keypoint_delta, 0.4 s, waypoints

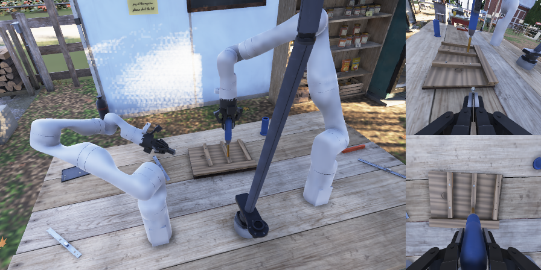R 88 611 982, 1 100 1, 98 -1 21, 32. L -196 739 966, 87 48 -11, 0 -22 -98, 2. Camera 1596, -3 56 83, 100 5 0

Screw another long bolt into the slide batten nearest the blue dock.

R500505500510500502491500498 L560521502511477507514468499
